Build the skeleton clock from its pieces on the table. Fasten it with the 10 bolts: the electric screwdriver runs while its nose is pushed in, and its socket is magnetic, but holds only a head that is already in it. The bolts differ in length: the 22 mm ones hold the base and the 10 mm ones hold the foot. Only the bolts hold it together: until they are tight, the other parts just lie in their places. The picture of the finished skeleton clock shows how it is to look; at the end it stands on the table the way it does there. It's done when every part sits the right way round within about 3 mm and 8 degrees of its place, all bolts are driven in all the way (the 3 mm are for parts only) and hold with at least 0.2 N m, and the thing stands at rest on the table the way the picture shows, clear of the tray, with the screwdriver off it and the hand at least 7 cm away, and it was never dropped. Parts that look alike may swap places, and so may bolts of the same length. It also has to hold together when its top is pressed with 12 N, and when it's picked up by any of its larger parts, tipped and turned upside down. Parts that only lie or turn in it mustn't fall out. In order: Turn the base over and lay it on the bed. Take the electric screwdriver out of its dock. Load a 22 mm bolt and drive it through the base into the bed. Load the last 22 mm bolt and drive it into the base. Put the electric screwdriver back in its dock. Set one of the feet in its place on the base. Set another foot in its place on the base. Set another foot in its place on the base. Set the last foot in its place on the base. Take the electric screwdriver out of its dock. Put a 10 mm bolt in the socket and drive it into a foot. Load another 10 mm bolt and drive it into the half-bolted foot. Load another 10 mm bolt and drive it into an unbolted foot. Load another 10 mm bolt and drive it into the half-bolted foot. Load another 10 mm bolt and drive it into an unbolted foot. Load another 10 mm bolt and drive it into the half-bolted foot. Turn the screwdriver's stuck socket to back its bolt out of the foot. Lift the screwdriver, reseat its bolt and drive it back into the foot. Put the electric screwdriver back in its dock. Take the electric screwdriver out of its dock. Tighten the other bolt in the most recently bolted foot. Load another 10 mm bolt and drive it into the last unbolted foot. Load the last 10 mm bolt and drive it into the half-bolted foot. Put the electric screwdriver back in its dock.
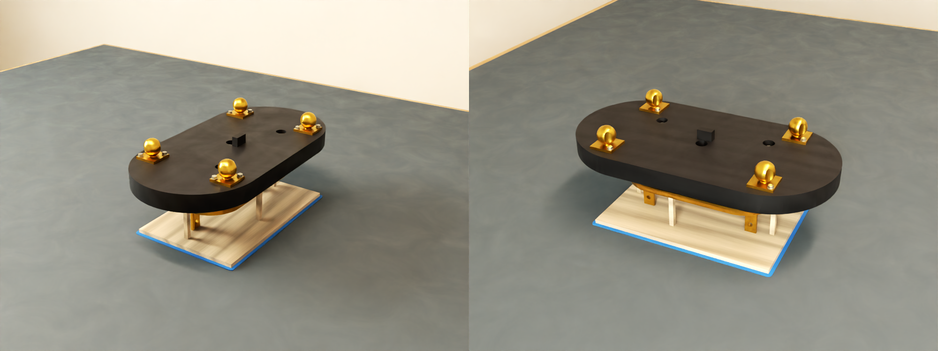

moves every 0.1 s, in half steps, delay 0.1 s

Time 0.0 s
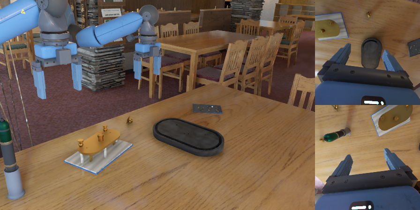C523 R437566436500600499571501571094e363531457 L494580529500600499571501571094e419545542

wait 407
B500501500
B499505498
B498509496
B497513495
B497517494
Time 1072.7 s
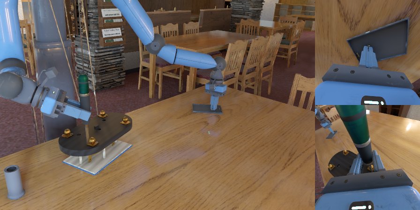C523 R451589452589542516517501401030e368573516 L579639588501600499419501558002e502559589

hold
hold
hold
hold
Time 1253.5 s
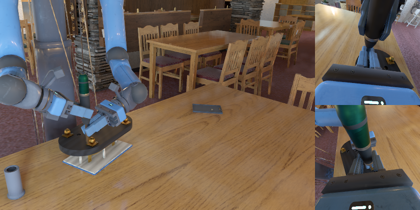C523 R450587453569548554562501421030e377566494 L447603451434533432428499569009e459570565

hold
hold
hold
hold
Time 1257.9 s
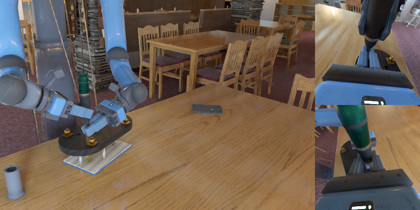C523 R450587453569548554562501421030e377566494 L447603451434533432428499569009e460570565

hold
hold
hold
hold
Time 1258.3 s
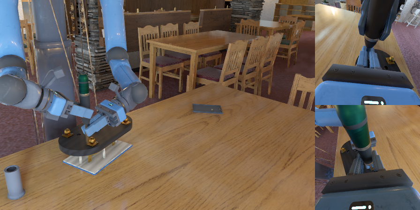C523 R450587453569548554562501421030e377566494 L447603451434533432428499569009e460570565

hold
hold
hold
hold
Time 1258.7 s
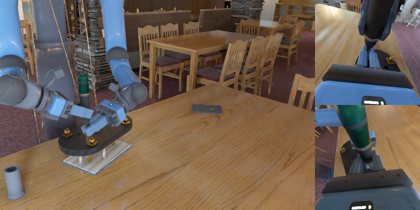C523 R450587453569548554562501421030e377566494 L447603451434533432428499569009e459570565

hold
L500498500500500500515
L500498500500500500507
hold
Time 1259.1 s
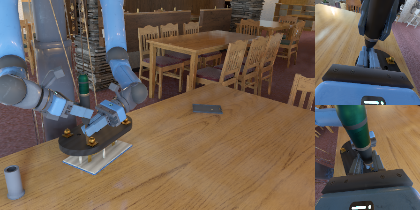C523 R450587453569548554562501421030e377566494 L447603451434533432428499569011e460570565

hold
hold
hold
hold
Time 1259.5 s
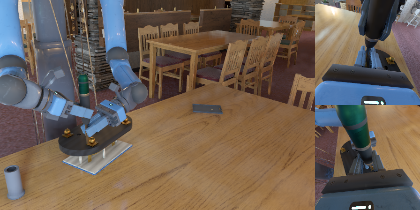C523 R450587453569548554562501421030e377566494 L447603451434533432428499569016e460570565

L500500502
hold
hold
hold
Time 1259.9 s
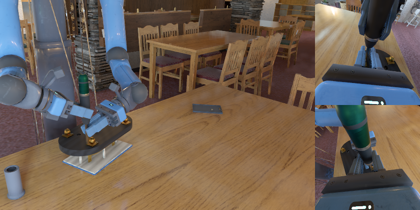C523 R450587453569548554562501421030e377566494 L447603451434533432428499569016e460570565

hold
hold
hold
R498504502496504503500 L498498500500502500500
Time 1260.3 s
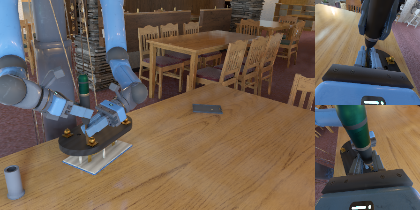C523 R450587453569548554562501421030e377566494 L447603451434533432428499569016e460570565

R500504502496514503500 L498498500500506500500
R500504502496520503500 L500498500500508500500
R498504502496520501500 L500498502500508500500
R500504502496520503500 L500498502500508500500
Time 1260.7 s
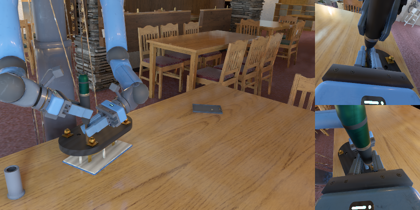C523 R450587453574548547553501415030e376568498 L447603451431533435431499572016e460570563

R500504502496522503500 L500500502500508500500
R500502500498522502500 L500500502500508500500
R500502498498520502500 L500498500500508500500
R498504502496520503500 L498500500500508500500
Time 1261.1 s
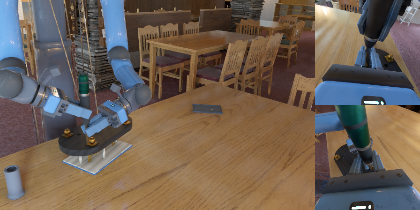C523 R451587453581549534538501408030e372571505 L447603451428533439436499576016e462569560

R496504503496522501500 L498500500500508498500
R498504502496522503500 L498498500500508498500
R498504502496520503500 L498500500500508500500
R498504500498520502500 L498500502500508500500
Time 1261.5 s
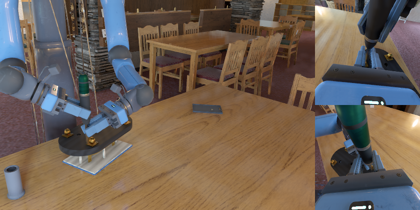C523 R451587452585549520523501403030e369573512 L447603451424533444440500580016e463567557

R498504500498522502500 L500500502500508500500
R498504502496522503500 L500498502500508500500
R498502502496520503500 L500498502500508500500
R498502500498520502500 L498498502500508500500
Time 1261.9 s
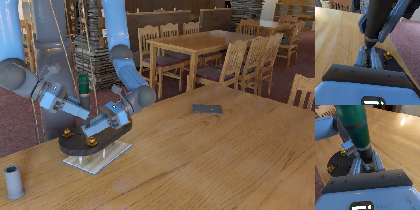C523 R451587452587549506507501400030e367574519 L447603451421533448445500584016e465566554

R498502498498522502500 L498500500500508500500
R498502500496516503500 L500500500500506500500
R498502500496508503500
hold
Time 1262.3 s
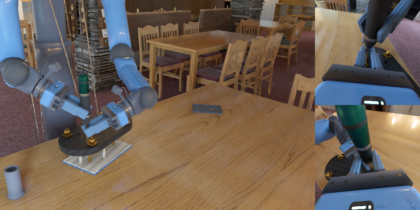C523 R451587452587549495494501400030e364574524 L447603451418533452449500586016e466564551

hold
hold
hold
hold
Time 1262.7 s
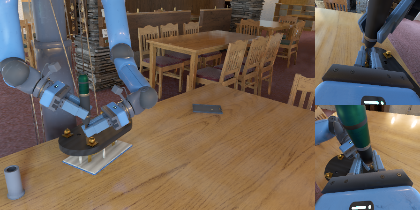C523 R451587452587549494493501400030e364574525 L447603451418533452449500586016e466564551

hold
hold
hold
hold
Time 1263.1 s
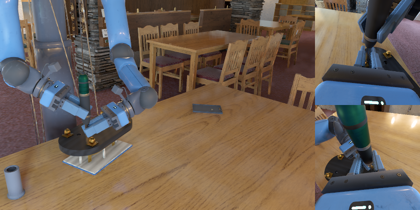C523 R451587452587549494493501400030e364574525 L447603451418533452449500586016e466564551

hold
hold
hold
hold
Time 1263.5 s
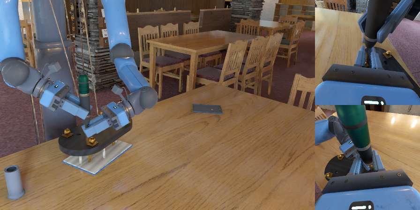C523 R451587452587549494493501400030e364574525 L447603451418533452449500586016e466564551

hold
hold
hold
hold
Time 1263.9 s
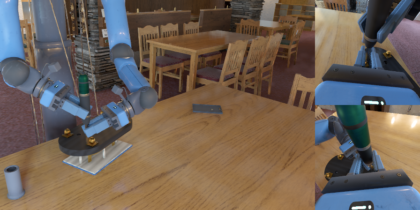C523 R451587452587549494493501400030e364574525 L447603451418533452449500586016e466564551

hold
hold
L500500500500500500484
hold
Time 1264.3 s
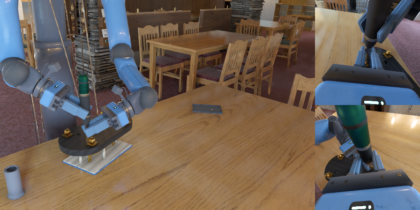C523 R451587452587549494493501400030e364574525 L447603451418533452449500586016e466564551

hold
L498498502
hold
hold
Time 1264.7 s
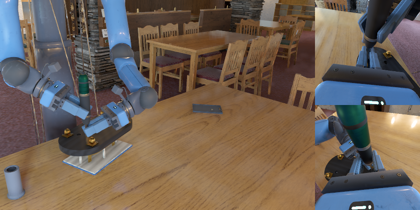C523 R451587452587549494493501400030e364574525 L447603451419533452449500586010e466564551

hold
hold
hold
hold
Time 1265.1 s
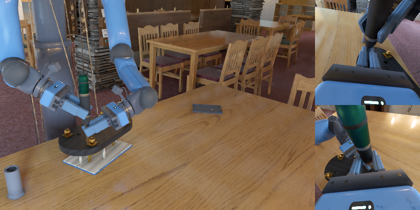C523 R451587452587549494493501400030e364574525 L447603451418533452449499586010e466564551

hold
hold
hold
hold
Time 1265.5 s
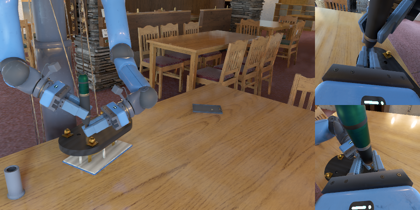C523 R451587452587549494493501400030e364574525 L447603451419533452449499586010e466564551

hold
hold
R498502502496496503500 L500500500498498500500
R498504502496482503500 L500500500498486500500
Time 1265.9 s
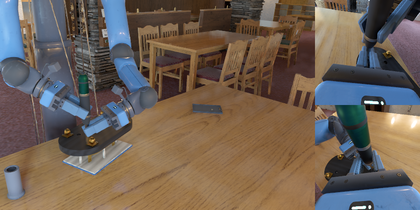C523 R451587452587549494493501400030e364574525 L447603451419533452449499586010e466564551

R498504502498472502500 L500500498500472498500
R498502502498468502500 L500500498500468498500
R497504507496468503500 L502500498498470500500
R497504505496466503500 L502500500498470500500
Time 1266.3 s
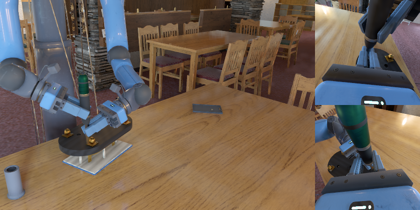C523 R451587452587548512513501401030e367574518 L447603451430533437433499574010e462569560

R497504505496466503500 L502500500500468500500
R497502505496466503500 L502500500500468500500
R497504505496468503500 L502502500500468500500
R497504505496468503500 L502502500500468500500
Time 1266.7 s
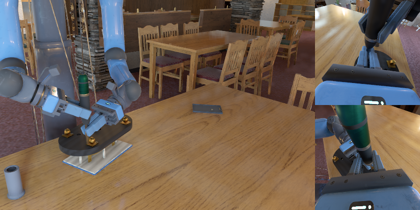C523 R450588453581548533537501407030e371572508 L447603451447533422417499556010e457572571

R497504505496466503500 L502502502500468500500
R497504507496466503500 L502502502500468500500
R497504507496470503500 L502502502500474500500
L500502502500486500500
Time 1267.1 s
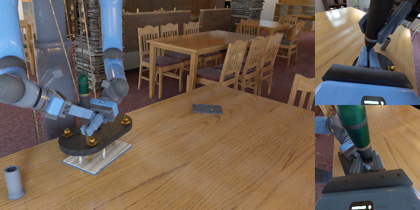C523 R450588453571548551558500418030e376568497 L448603450468533411406499534010e453574579

R498504502498494502500
hold
hold
hold
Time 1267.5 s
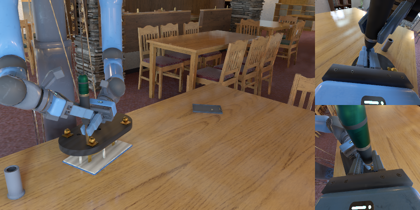C523 R450588453569548554562501421030e377566494 L448603450471533410405499531010e452574581

hold
hold
hold
hold
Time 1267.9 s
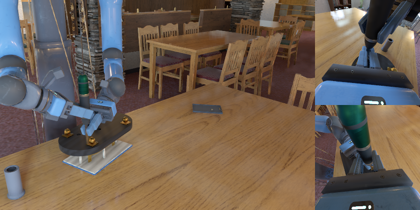C523 R450588453569548554561501421030e377567494 L448603450471533410405499531010e452574581

hold
hold
hold
hold
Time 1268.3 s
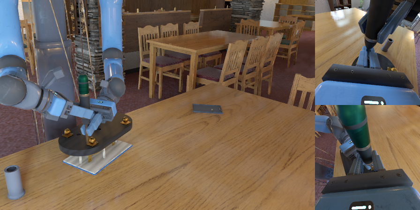C523 R450588453569548554561501421030e377567494 L448603450471533410405499531010e452574581

hold
hold
hold
hold
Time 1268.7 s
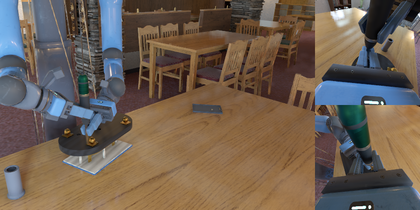C523 R450588453569548554561501421030e377567494 L448603450471533410405499531010e452574581

hold
hold
hold
hold
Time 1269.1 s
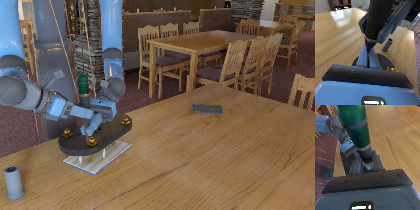C523 R450588453569548554561501421030e377567494 L448603450471533410405499531010e452574581

hold
hold
hold
hold
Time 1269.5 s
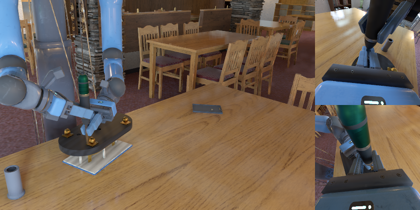C523 R450588453569548554561501421030e377567494 L448603450471532410405499531010e452574581

hold
hold
hold
hold
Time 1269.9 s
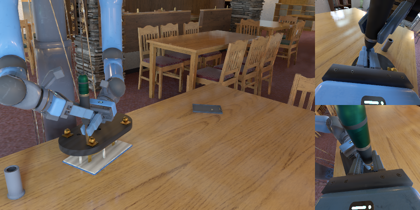C523 R450588453569548554561501421030e377567494 L448603450471532410405499531010e452574581

hold
hold
hold
hold
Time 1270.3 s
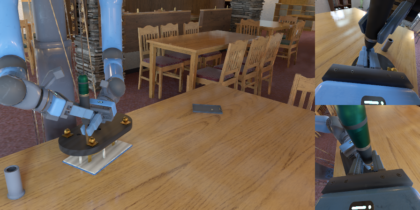C523 R450588453569548554561501421030e377567494 L448603450471533410405499531010e452574581

hold
hold
hold
hold
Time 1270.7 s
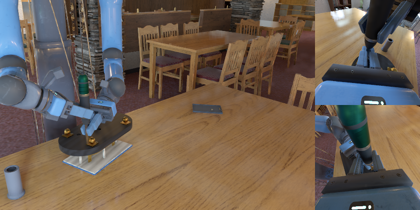C523 R450588453569548554561501421030e377567494 L448603450471532410405499531010e452574581

hold
hold
hold
hold
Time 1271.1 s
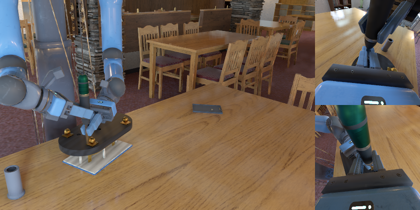C523 R450588453569548554561501421030e377567494 L448603450471533410405499531010e452574581

hold
hold
hold
hold
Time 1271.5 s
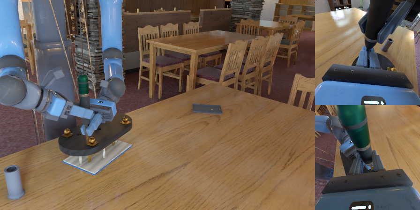C523 R450588453569548554561501421030e377567494 L448603450471533410405499531010e452574581

hold
hold
hold
hold
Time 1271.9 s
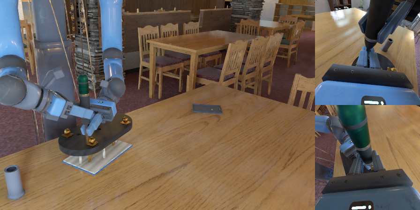C523 R450588453569548554561501421030e377567494 L448603450471532410405499531010e452574581

hold
hold
hold
hold
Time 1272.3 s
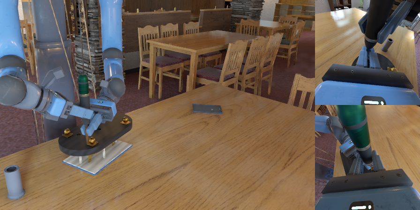C523 R450588453569548554561501421030e377567494 L448603450471532410405499531010e452574581

hold
hold
hold
hold
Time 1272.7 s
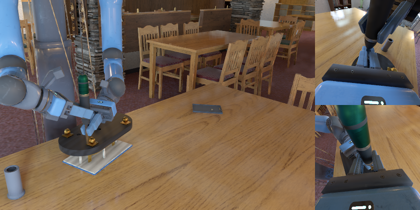C523 R450588453569548554561501421030e377567494 L448603450471533410405499531010e452574581

hold
hold
hold
hold
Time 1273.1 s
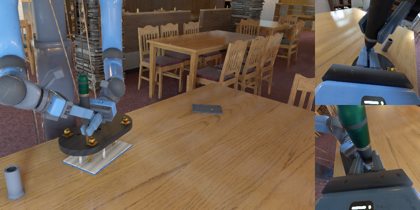C523 R450588453569548554561501421030e377567494 L448603450471532410405499531010e452574581

hold
hold
hold
hold
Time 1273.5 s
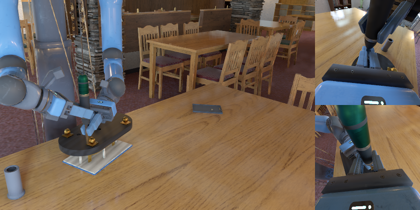C523 R450588453569548554561501421030e377567494 L448603450471533410405499531010e452574581

hold
hold
hold
hold
